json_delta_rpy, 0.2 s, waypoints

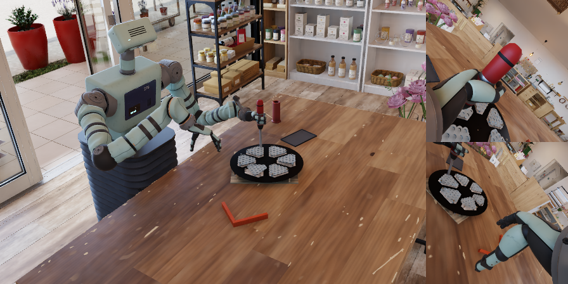R 541 -100 217, 1 0 -100, 82 57 1, 81, tips 13 -11 103, 18 87 105, 3 89 105. L 572 244 178, 64 -77 0, -76 -64 8, 0, tips 29 -53 87, 17 -31 58, 5 -30 57. Base. Camera 1442 -1170 1007, -55 68 -48, 80 60 -7

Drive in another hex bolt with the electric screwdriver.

{"right": {"position": {"x": 0.2, "y": 0.4, "z": 0.1}, "thumb": {"thumb_x": 0.1, "thumb_y": -0.1, "thumb_z": 0.0}, "index": {"index_x": 0.0, "index_y": 1.4, "index_z": -0.8}, "middle": {"middle_x": 0.0, "middle_y": 0.2, "middle_z": 0.0}}, "left": {"position": {"x": 0.2, "y": 0.4, "z": -2.6}, "rotation": {"roll": -0.6, "pitch": -0.2, "yaw": 0.0}, "thumb": {"thumb_x": -0.8, "thumb_y": -2.8, "thumb_z": -1.6}, "index": {"index_x": 1.9, "index_y": -7.9, "index_z": -11.1}, "middle": {"middle_x": 0.3, "middle_y": -8.0, "middle_z": -9.1}}, "base": {"forward": 0.2, "left": -0.2, "turn_left": 0.0}}
